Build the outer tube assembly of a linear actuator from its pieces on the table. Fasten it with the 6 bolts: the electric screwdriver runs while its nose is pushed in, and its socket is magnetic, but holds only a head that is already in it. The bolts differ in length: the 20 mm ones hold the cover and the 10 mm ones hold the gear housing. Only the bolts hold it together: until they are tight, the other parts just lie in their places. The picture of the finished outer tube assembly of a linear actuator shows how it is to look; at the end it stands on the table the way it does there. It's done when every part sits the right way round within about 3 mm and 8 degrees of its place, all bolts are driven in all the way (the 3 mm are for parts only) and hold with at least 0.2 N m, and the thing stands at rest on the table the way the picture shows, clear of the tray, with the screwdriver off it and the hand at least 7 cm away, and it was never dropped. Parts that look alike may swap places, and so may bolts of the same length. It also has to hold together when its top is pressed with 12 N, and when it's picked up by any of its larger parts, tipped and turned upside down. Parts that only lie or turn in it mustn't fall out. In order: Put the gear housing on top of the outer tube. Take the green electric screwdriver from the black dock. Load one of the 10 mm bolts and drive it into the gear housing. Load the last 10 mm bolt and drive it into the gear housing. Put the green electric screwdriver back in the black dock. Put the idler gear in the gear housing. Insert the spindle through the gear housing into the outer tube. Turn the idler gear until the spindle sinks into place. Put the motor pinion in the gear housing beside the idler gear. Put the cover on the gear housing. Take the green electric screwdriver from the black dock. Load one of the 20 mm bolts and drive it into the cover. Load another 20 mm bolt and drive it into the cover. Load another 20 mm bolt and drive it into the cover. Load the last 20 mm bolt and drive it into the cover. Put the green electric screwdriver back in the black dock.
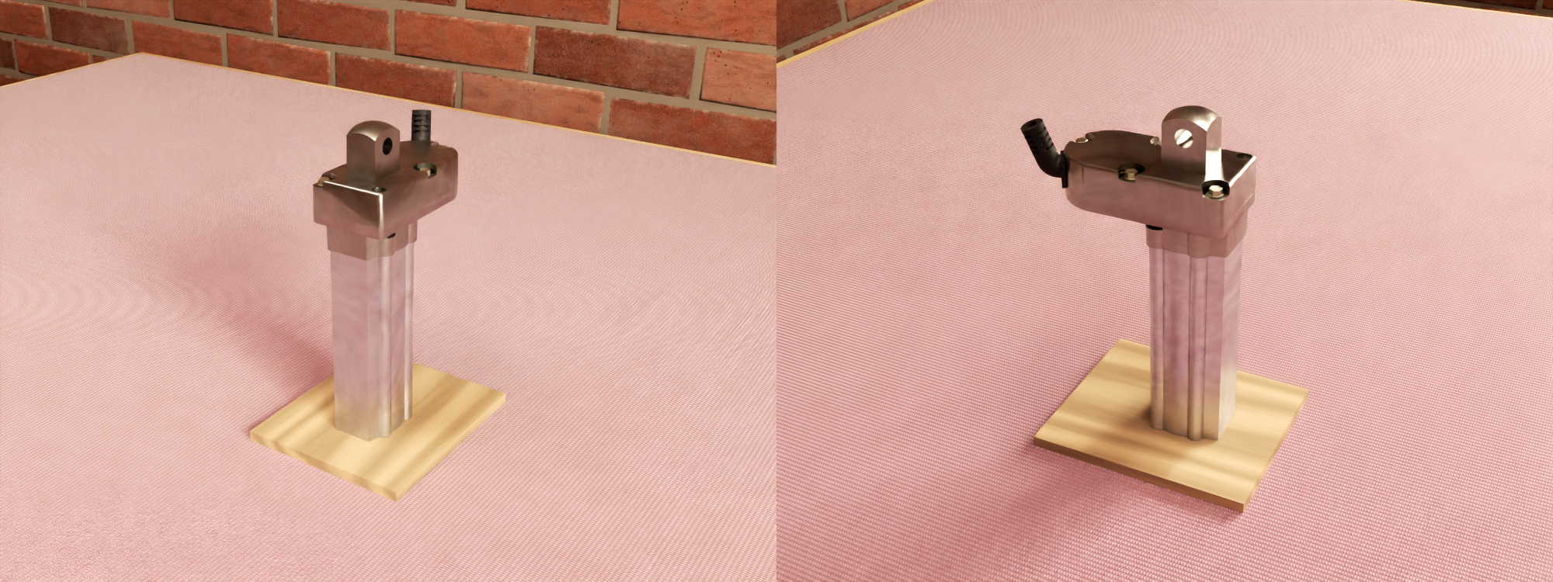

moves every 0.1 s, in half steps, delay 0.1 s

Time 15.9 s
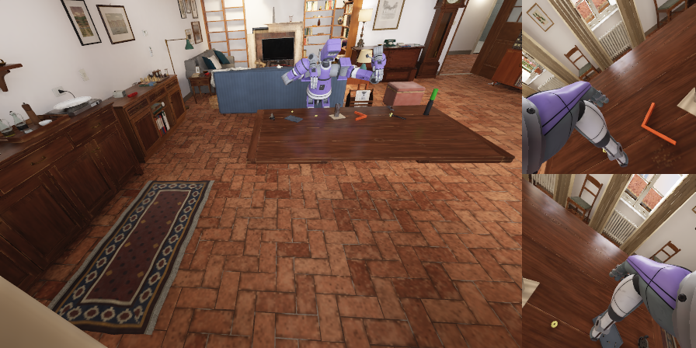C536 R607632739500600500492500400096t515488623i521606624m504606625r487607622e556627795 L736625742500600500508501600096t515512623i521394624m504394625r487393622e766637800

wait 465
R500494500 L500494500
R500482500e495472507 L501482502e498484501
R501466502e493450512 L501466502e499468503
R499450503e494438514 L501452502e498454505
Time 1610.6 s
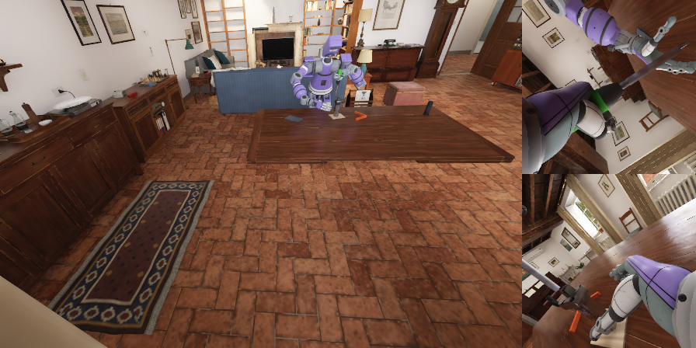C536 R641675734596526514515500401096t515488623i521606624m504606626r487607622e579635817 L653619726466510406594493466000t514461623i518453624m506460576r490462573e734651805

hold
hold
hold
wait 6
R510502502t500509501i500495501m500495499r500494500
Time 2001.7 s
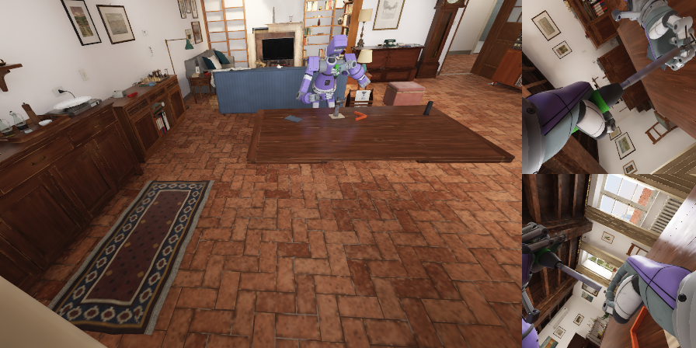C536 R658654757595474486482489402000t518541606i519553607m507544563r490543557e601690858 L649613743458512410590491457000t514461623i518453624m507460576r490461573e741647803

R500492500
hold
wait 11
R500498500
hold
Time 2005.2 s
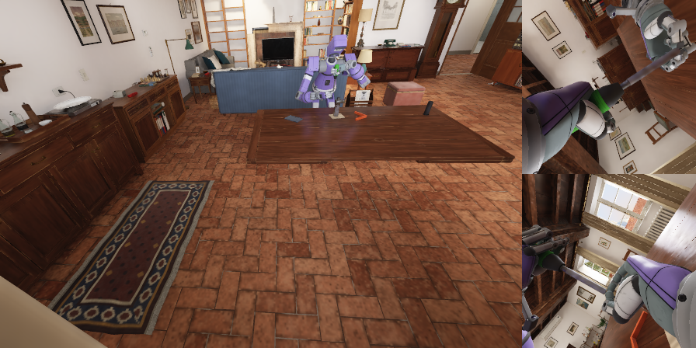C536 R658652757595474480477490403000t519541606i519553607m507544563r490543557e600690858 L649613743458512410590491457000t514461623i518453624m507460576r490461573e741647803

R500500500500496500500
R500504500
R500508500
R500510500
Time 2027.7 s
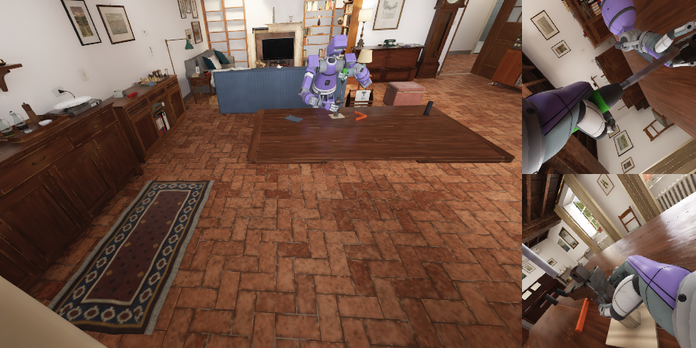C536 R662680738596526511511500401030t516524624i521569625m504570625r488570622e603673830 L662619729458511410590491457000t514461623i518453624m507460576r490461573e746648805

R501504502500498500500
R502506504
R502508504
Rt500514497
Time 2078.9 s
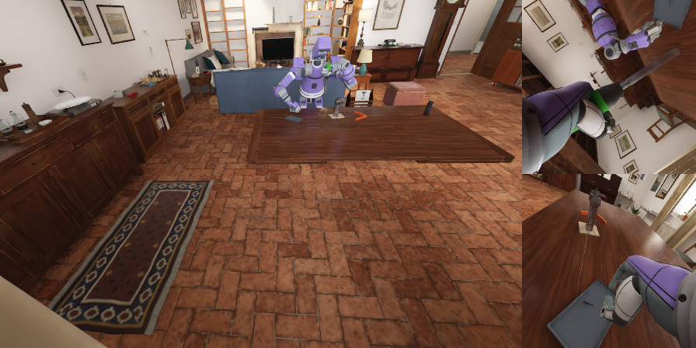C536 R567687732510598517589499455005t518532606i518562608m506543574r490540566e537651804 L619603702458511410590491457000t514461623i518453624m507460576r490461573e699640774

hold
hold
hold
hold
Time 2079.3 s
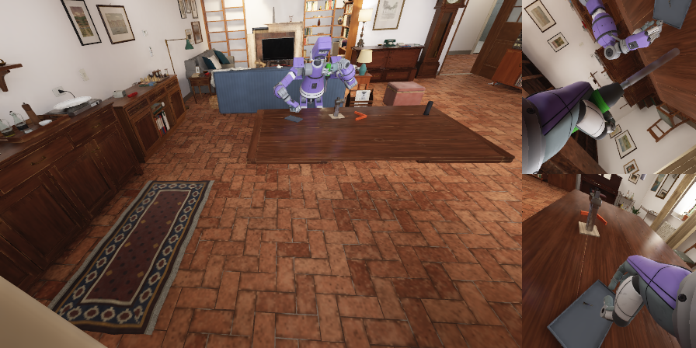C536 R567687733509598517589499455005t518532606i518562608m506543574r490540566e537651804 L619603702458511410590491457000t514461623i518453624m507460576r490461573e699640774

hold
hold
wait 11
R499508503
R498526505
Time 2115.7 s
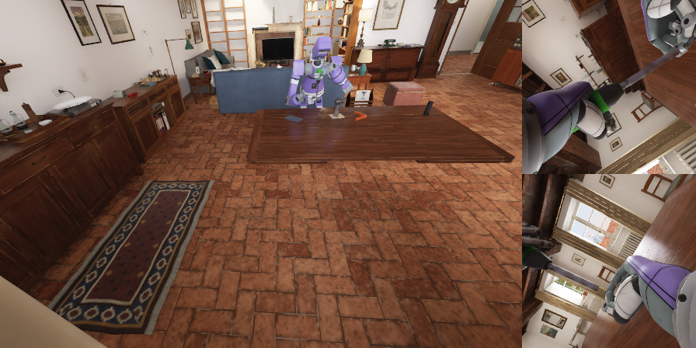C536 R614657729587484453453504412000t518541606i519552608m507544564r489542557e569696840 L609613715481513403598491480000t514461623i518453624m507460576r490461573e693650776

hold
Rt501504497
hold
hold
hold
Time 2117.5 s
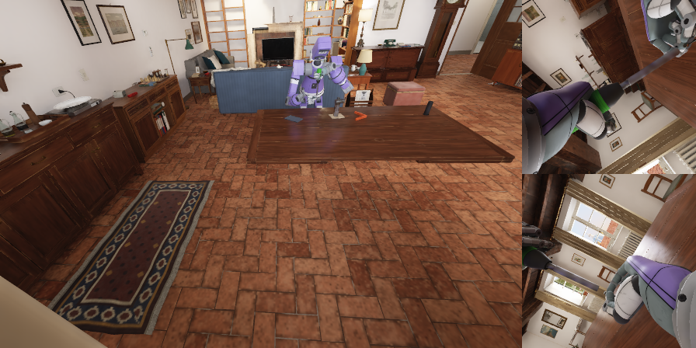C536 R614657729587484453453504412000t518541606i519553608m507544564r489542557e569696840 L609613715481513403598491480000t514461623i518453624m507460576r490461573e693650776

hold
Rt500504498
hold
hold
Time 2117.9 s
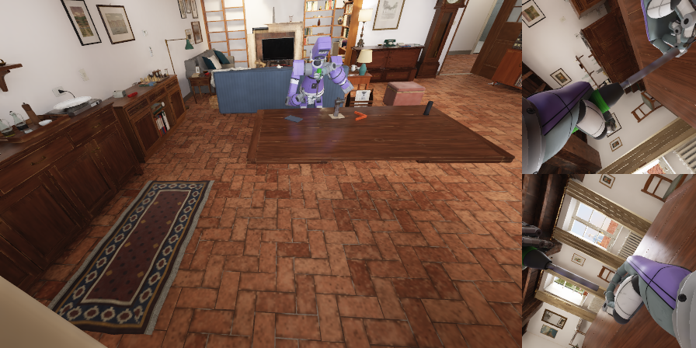C536 R614657729587484453453504412000t518541606i519552608m507544564r489542557e569696840 L609613715481513403598491480000t514461623i518453624m507460576r490461573e693650776

L501500502500498500500
R501500502499504498500 L503502501500494500500
R501500502500508496500 L504504500502488499500
R501500502502512495500 L505504502502488499500
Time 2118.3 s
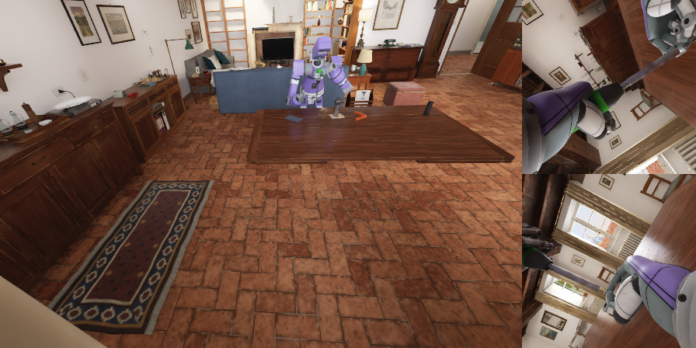C536 R614657729586483451451504413000t517541606i519552608m507544564r489542557e570696840 L610614715484512402598491483000t514461623i518453624m507460576r490461573e693650777

R501500502502512495500 L504502503502490499500
R501500502503508496500
R500500500i500496497 L500500500
hold
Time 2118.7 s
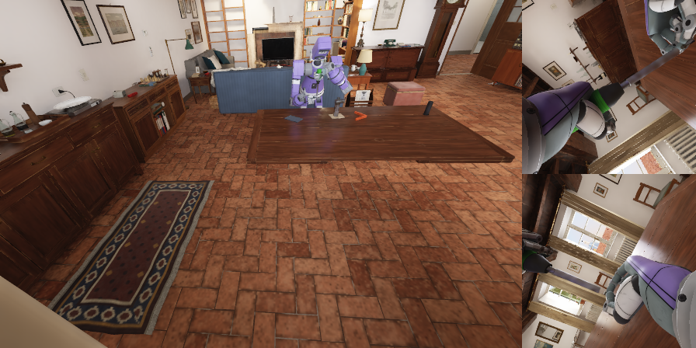C536 R614657730582482445446507416000t517541606i519552608m507544564r489542557e579699842 L611614715490513401599491489000t514461623i518453624m507460576r490461573e692651777

hold
L500498500500500500500
hold
hold
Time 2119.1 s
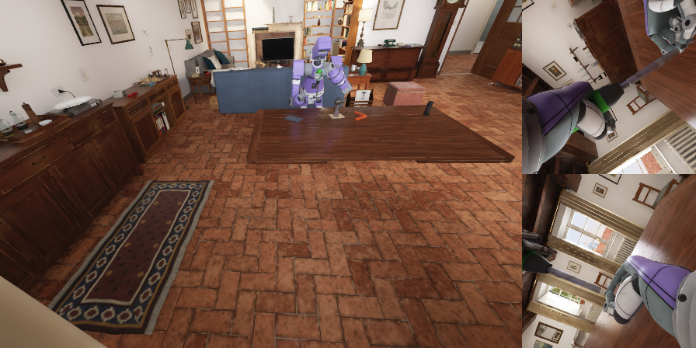C536 R614657729582482445446507416000t517541606i519552608m507544564r489542557e580699842 L611614715490512401599491489000t514461623i518453624m507460576r490461573e692651777

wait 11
Rt502503499
hold
hold
Rt501504498
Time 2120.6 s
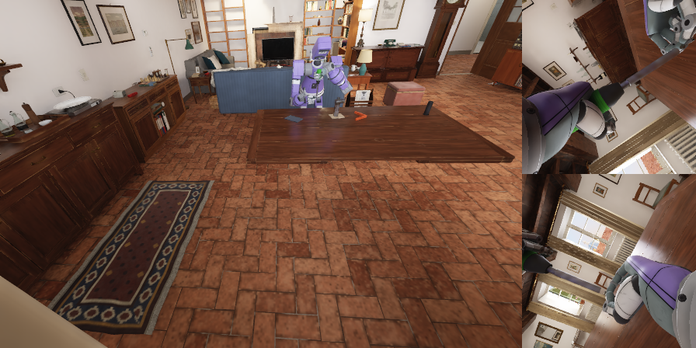C536 R614657729582482445446507416000t518540606i519552608m507544564r489542557e580699842 L611614715490512401599491489000t514461623i518453624m507460576r490461573e692651777

hold
Rt500504498
hold
hold
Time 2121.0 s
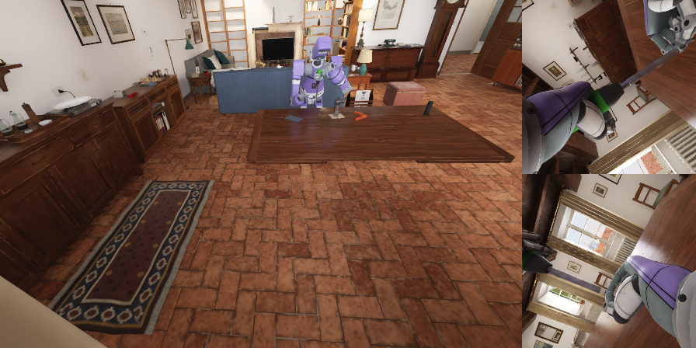C536 R614657729582482445446507416000t518540606i519552608m507544564r489542557e580699842 L611614715490512401599491489000t514461623i518453624m507460576r490461573e692651777

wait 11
R501496502
R501492502499502498500
R501490502e502500499
R500492500i501497498
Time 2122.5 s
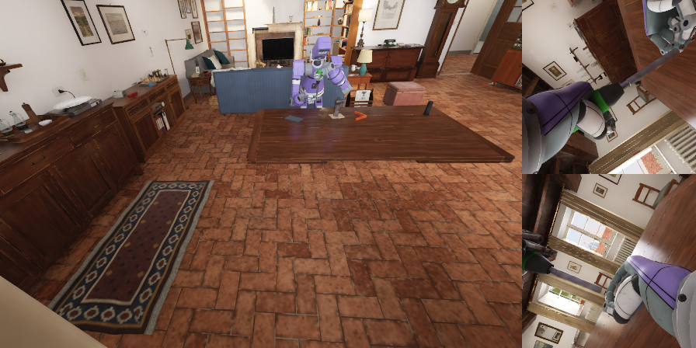C536 R614656730581481445445507417000t518540606i519552608m507544564r489542557e581699842 L611614715490512401599491489000t514461623i518453624m507460576r490461573e692651777

R500494500e485498496 Lt509474488
R500496500
hold
Rt500503498
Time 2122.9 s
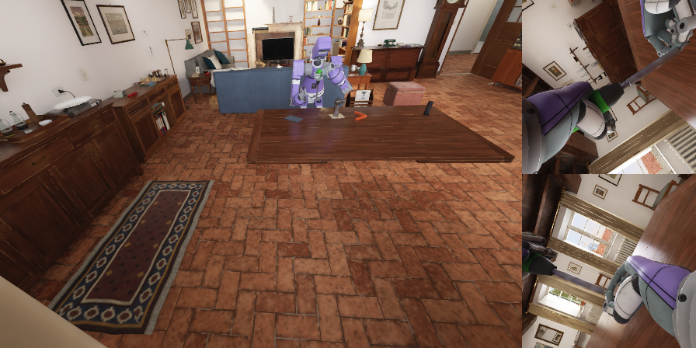C536 R614654730581481445445507417000t518541606i520552608m507544564r489542557e579698842 L611614715490512401599491489000t514461623i518453624m507460576r490461573e692651777

Rm500500501
hold
hold
Rr500500501
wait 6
R499500498
hold
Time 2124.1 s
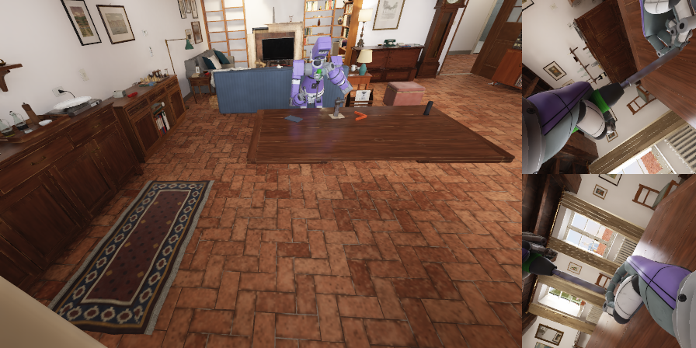C536 R614654730581481445445507417000t518541606i520552608m507544565r489542558e579698842 L611614715490512401599491489000t514461623i518453624m507460576r490461573e692651777

hold
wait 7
R502498499
Re495498498
R501498502
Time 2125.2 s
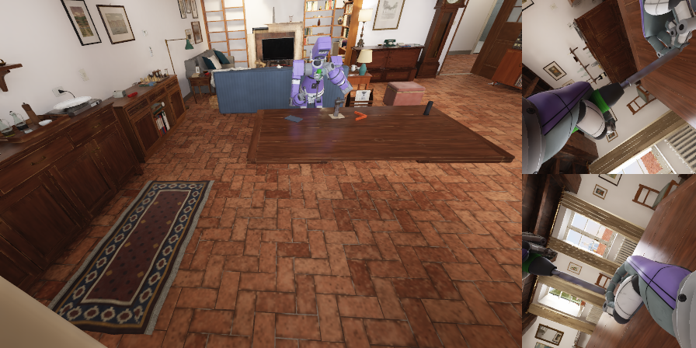C536 R614654729581481445445507417000t518541606i520552608m507544565r489542558e579698841 L611614715490512401599491489000t514461623i518453624m507460576r490461573e692651777

Re488498499
R500498500
R500496500500496500500t501504498e474494493
R502498499500486500500r500500499
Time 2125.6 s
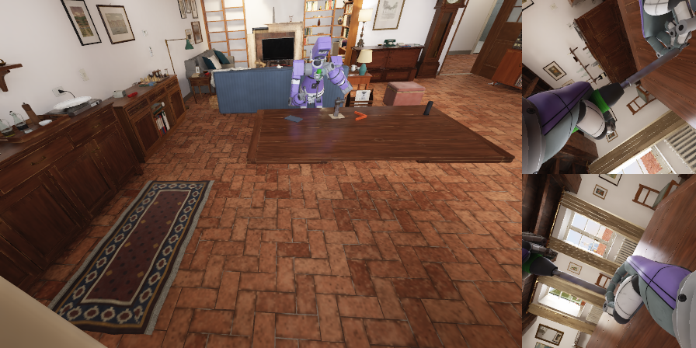C536 R614654729581481445445507417000t517541606i520552608m507544565r489542558e577698841 L611614715490512401599491489000t514461623i518453624m507460576r490461573e692651777

R499498498500476500500
R499498498500472500500
R499498498500480500500m500500499
R500498500500504500500i500497499
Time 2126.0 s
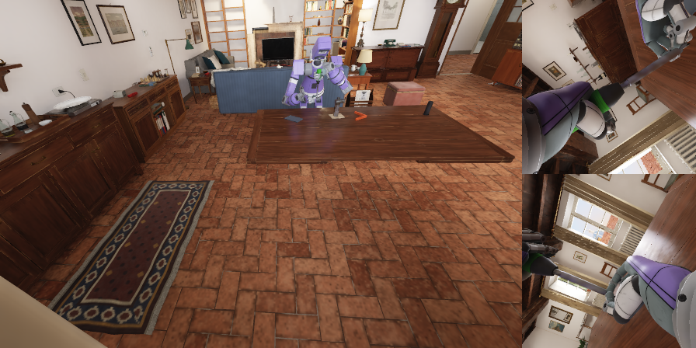C536 R615654729589481459459507409000t517541606i520552608m507544565r489542557e560693837 L611614715490512401599490489000t514461623i518453624m507460576r490461573e692651777

R502498504500526500500
R502500504500536500500
R499500503500538500500e641530533
R499502503502540499500e638516530
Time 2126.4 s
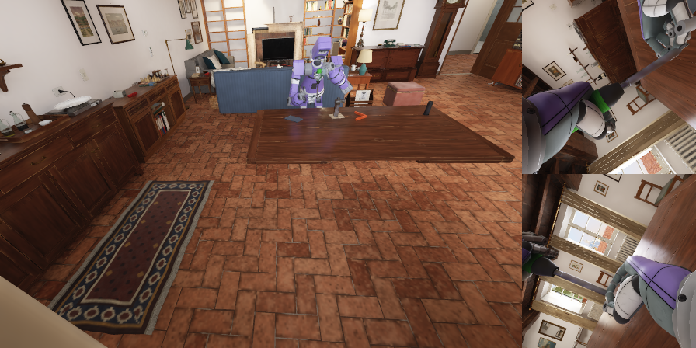C536 R615653729583481447447507415000t517541606i519552608m507544564r489542557e573697840 L611614715490512401599490489000t514461623i518453624m507460576r490461573e692651777

R501500502502534499500e601506524
R501500502500508500500
R500500500500484500500e420496486
R496500497500474500500
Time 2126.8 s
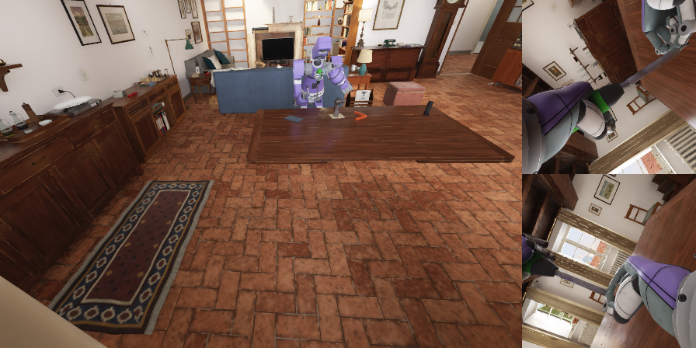C536 R615653729573481434434507425000t518541606i519552608m507544564r489542557e590699844 L611614715490512401599491489000t514461623i518453624m507460576r490461573e692651777

R496500497500476500500
R499498498501486502500
R500500500m500500501
R501502502500498500500
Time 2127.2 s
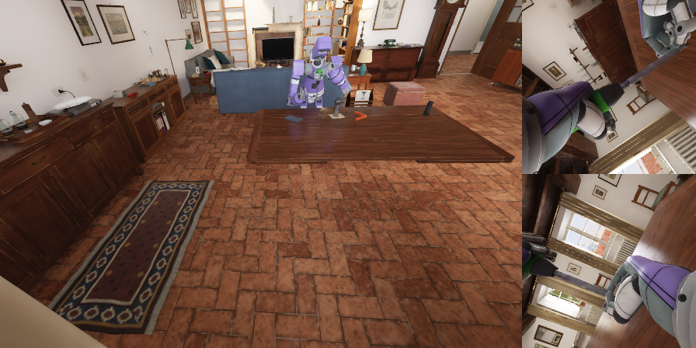C536 R614653729581481444445508417000t517541606i519552608m507544564r489542557e571697840 L611614715490512401599490489000t514461623i518453624m507460576r490461573e692651777

R500506500
R500508500r500500501
R500512500 Lt508474488
R500518500
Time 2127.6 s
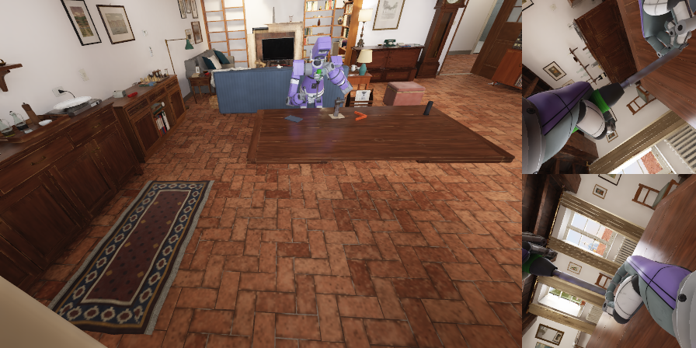C536 R614654729581481445445507417000t518541606i519552608m507544564r489542557e570697840 L611614715490512401599490489000t514461623i518453624m507460576r490461573e692651777

R500520500
hold
Ri501496497r500500499
hold
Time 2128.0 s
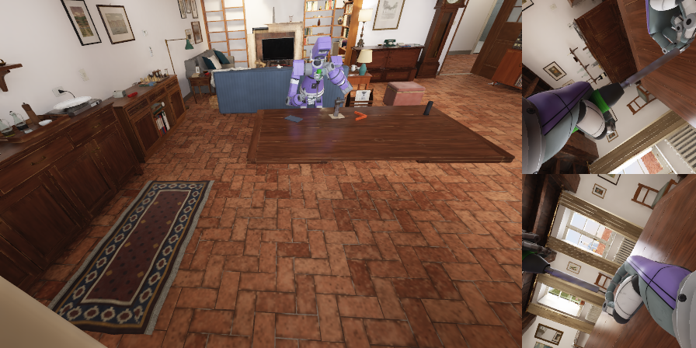C536 R614657729581481445445508417000t518540606i519553609m507544564r489542558e570697841 L611614715490512401599491489000t514461623i518453624m507460576r490461573e692651777

Rm500501499
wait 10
Lt509474488
hold
hold
hold
hold
hold
hold
Rt500504498
hold
hold
Rt500504497
hold
hold
hold
hold
hold
hold
R501500502
hold
hold
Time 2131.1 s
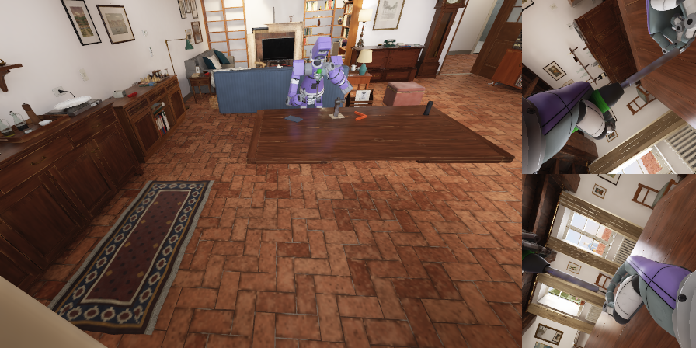C536 R614657729581481445445508417000t517540606i519553608m507545564r489542557e570697842 L611614715490512401599491489000t514461623i518453624m507460576r490461573e692651777

hold
hold
hold
hold
hold
hold
hold
hold
hold
hold
hold
hold
Li505524487
hold
hold
Li505525486
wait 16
Li505525486
hold
hold
hold
hold
hold
hold
hold
hold
Lt508474488
hold
hold
hold
hold
hold
hold
hold
hold
hold
hold
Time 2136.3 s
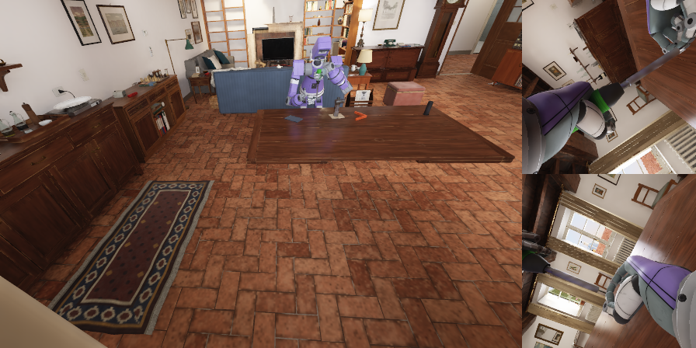C536 R614657729581481445445508417000t517540606i519553608m507545564r489542557e570697842 L611614715490512401599491489000t514461623i517453624m507460576r490461573e692651777

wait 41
Rt500504498
hold
hold
hold
hold
hold
hold
hold
hold
hold
hold
hold
hold
Rt501504498
hold
hold
hold
hold
hold
hold
hold
hold
hold
hold
hold
hold
hold
hold
R500500500
Rt500502499i500498499
Rt500499500i500501500
hold
Rt500498500i500502500
Rt500497500i500503500
Rt500495500i499505500m500500501r500500501
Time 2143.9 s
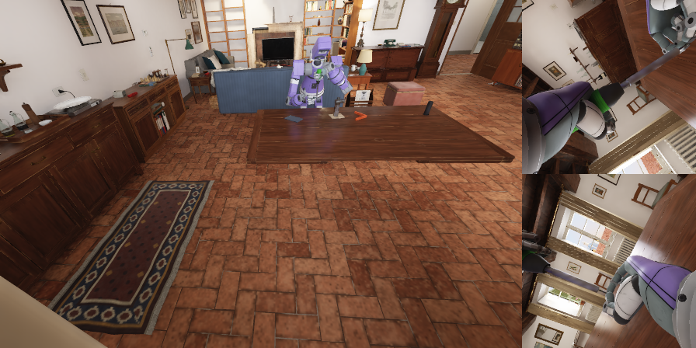C536 R614657729581481445445508417000t517539606i519554608m507545564r489542557e570697842 L611614715490512401599491489000t514461623i517453624m507460576r490461573e692651777

Rt500494500i499507500m500499505r500499505
Rm500498507r501498506
Rm500499508r501498506
Rr500499504
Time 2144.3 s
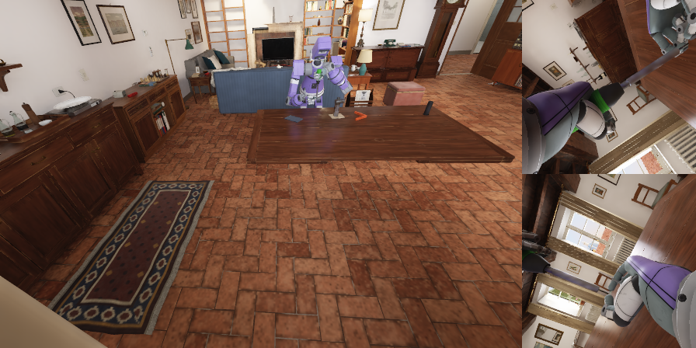C536 R614657729581481445445508417003t517534606i518560608m507544566r490542560e570697842 L611614715490512401599491489000t514461623i517453624m507460576r490461573e692651777

Rm500500503r500500503
Rm500500502
L501492502
L501482502
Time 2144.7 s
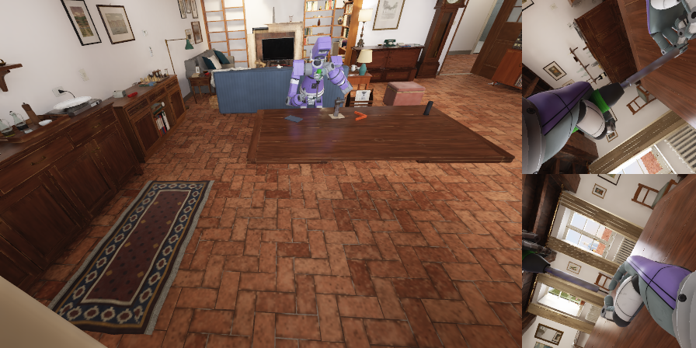C536 R614657729581481445445508417005t517533606i518562608m507543573r490540566e570697842 L611614715490512401599491489000t514461623i517453624m507460576r490461573e692651777

L501476502
L500476500
L500482500
hold
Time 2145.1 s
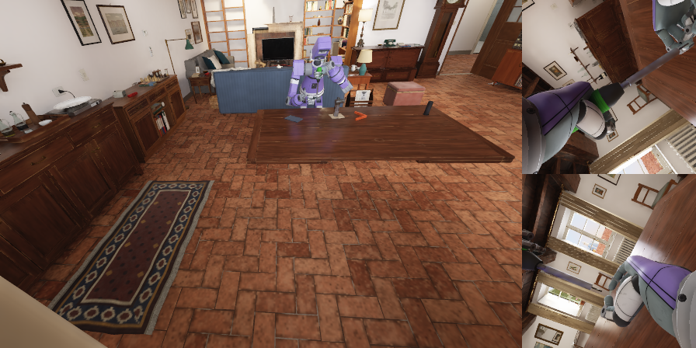C536 R614657729581481445445508417005t517533606i518562608m507543574r490540566e570697842 L611610715490512401599491489000t514461623i517453624m507460576r490461573e691648776

hold
hold
hold
hold
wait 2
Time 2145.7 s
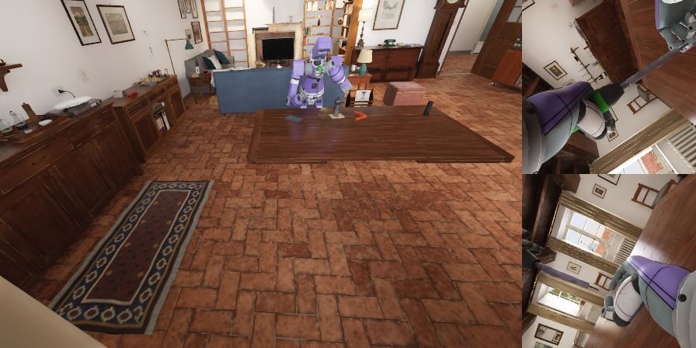C536 R614657729581481445445508417005t517533606i518562608m507543574r490540566e570697842 L611609715490512401599491489000t514461623i517453624m507460576r490461573e691648775

hold
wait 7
Li505526486
hold
Lt508475489
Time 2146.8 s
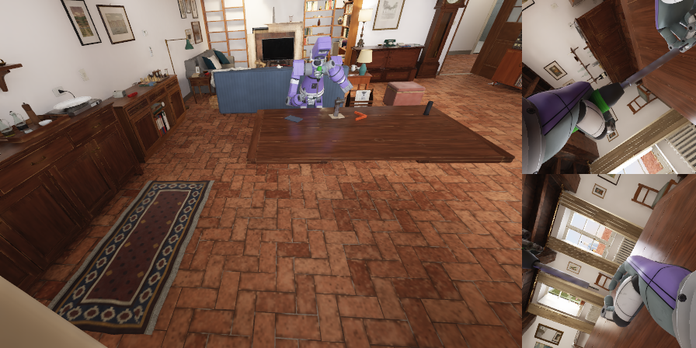C536 R614657729581481445445508417005t517533606i518562608m507543574r490540566e570697842 L611609715490512401599491489000t514460623i517453624m507460576r490461573e691648775

hold
hold
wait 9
R492502506 L505492502
R478506515t501499501 L516484501
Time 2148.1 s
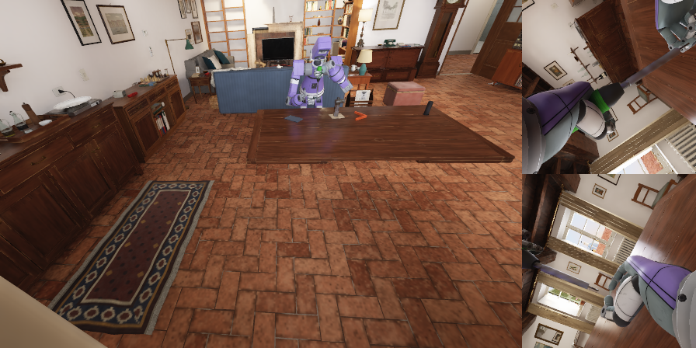C536 R614657729581481445445508417005t517533606i518562608m507543574r490540566e570697842 L611609715490512401599491489000t514461623i518453624m507460576r490461573e691648775

R487512515503494505500t500494501i499506500 L539484503
R514520502505484515500t499488500i498511499 L567496505
R539524489506476521500t498487501i498514500 L591508504e571520521
R549528487507472523500t499490501i499510500 L602512503
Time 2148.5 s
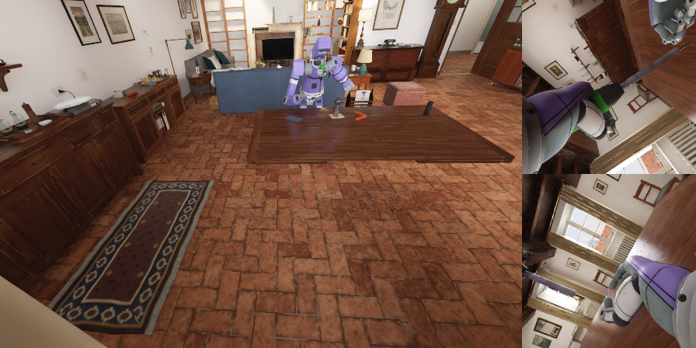C536 R613660731585486449449507414013t517527607i517567608m507544574r490540566e562695842 L619607716490512401599491489000t514461623i518453624m507460576r490461573e697647776

R553528490507472523500t499495500 L606512506
R552528492507470523500 L606512508
R550526498507470523500t500499499 L604514507
R546524502504470522500 L603514505t509474489
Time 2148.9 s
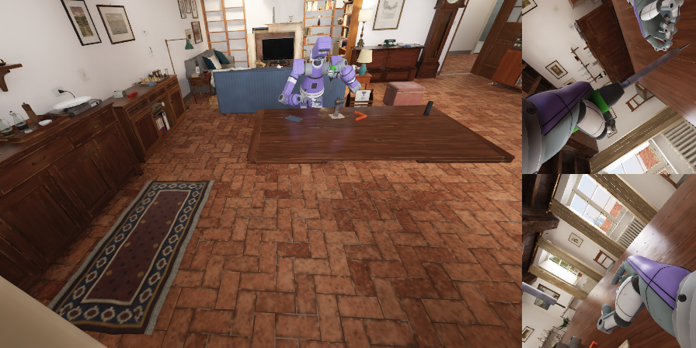C536 R624666730593501465465504407028t516517607i516577608m507544574r490540566e550685830 L638610717490512401599491489000t514461623i518453624m507460576r490461573e715651784

R546522506502468521500 L601516506
R545518509501464520500 L597520508
R537512511501468515500 L572522505t509474488e549512549
R524508508498476510500 L537522502i505525486
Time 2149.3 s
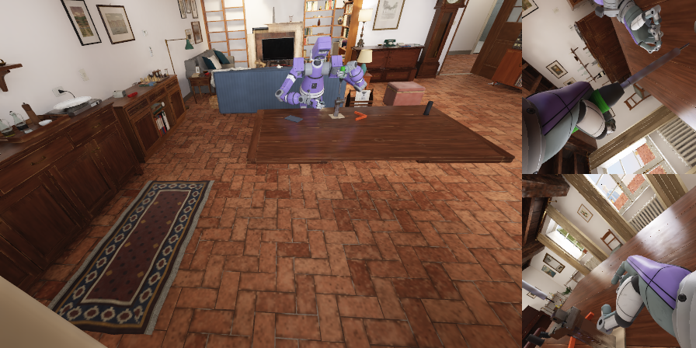C536 R636672732598518491490502401028t516517607i516577608m507544574r490540566e541670816 L662614719490512401599491489000t514461623i518453624m507460576r490461573e733653797

R525504510496480506500 L513522498
R519504506498482505500e491380433 L506518499
R514504506499484507500e502378437 L504510500
R508504507499486507500e511402454
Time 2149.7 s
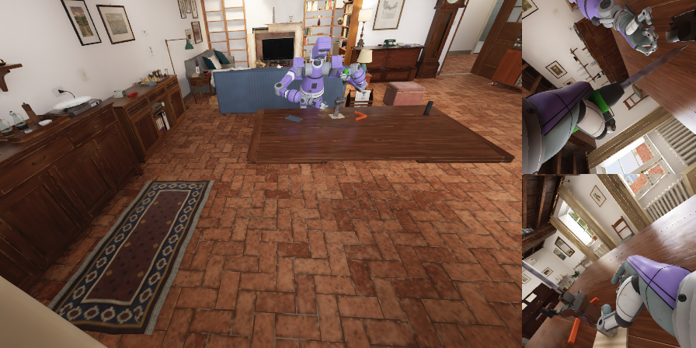C536 R641674734597522504504500400028t516517607i516577608m507544574r490540566e537649803 L667618719490512401599490489000t514461623i518453624m507460576r490461573e736655802

hold
hold
hold
R501500502 L500500500
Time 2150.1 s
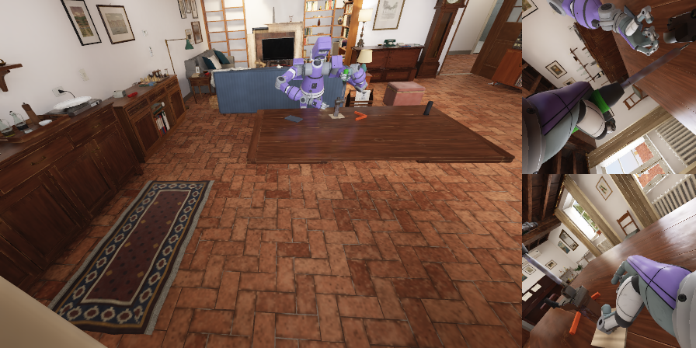C536 R642674735596526511511500401028t516517607i516577608m507544574r490540566e539637797 L668619719490512401599491489000t514461623i518453624m507460576r490461573e736656802

hold
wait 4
Rt501498504i500504506m499500505r500499502
Rt502491513i500513515m499503523r500498515
Rt499481517i502523516m498525544r498510540 Lt508474489
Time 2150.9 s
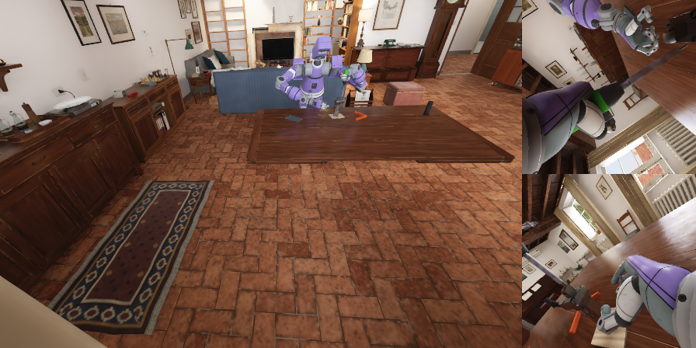C536 R642674735596526511512500401031t517516609i516580612m506543577r490540567e539637797 L668619719490512401599491489000t514461623i518453624m507460576r490461573e736656802

Rt498476512i504520510m498557544r497550553
Rt500480504i505510502m499559526r496566539
Rt499491499i503505499m500533508r499555514 Lt508474488
Rt499496499m500515499r501522499
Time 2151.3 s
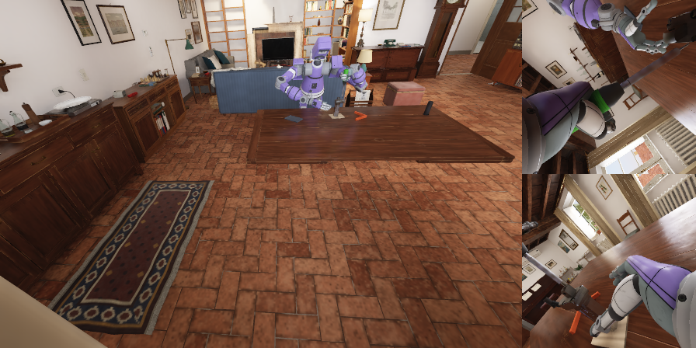C536 R642674735596526511512500401095t516490624i520601626m504598626r487592624e539637797 L668619719490512401599491489000t514461623i518453624m507460576r490461573e736656802

Rr501508498
hold
hold
hold
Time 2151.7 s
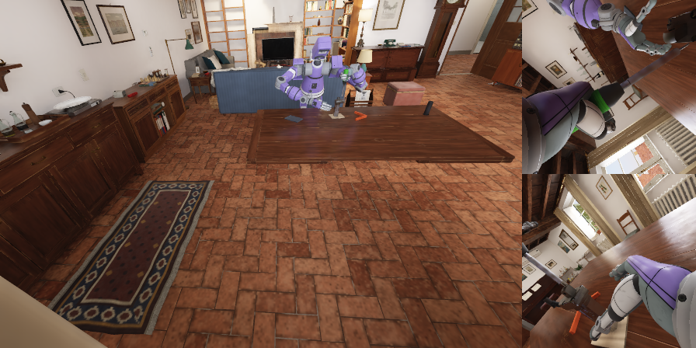C536 R642674735596526511512500401096t515488623i521606624m504606625r487606621e539637797 L668619719490512401599491489000t514461623i518453624m507460576r490461573e736656802

hold
hold
hold
hold
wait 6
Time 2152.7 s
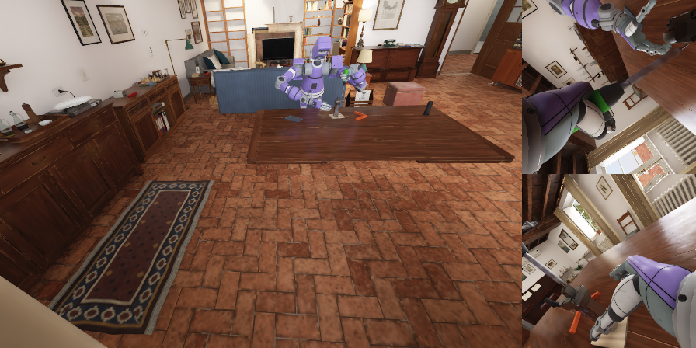C536 R642674735596526511512500401096t515488623i521606624m504606625r487606621e539637797 L668619719490512401599491489000t514461623i517453624m507460576r490461573e736656802

hold
hold
hold
hold
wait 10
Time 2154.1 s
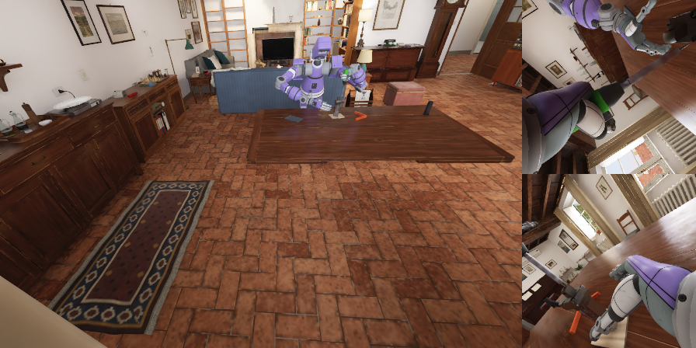C536 R642674735596526511512500401096t515488623i521606624m504606625r487606621e539637797 L668619719490512401599491489000t514461623i517453624m507460576r490461573e736656802

hold
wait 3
R504500500t500504501i500496501m500495500r500496500
R520506504t500509501i500491501m500490500r500490500
R538512506t500512501i500488501m500487500r500488500
